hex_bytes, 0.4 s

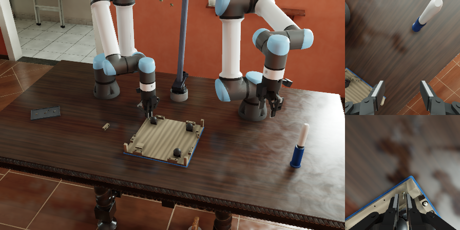R -116 1025 1529, 0 100 0, 80 0 60, 12. L 380 779 1198, 0 100 1, 43 1 -90, 63. Camera 1075, 0 56 83, 100 -1 0

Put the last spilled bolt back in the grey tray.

804804878800800800DAE80080080080080080043F
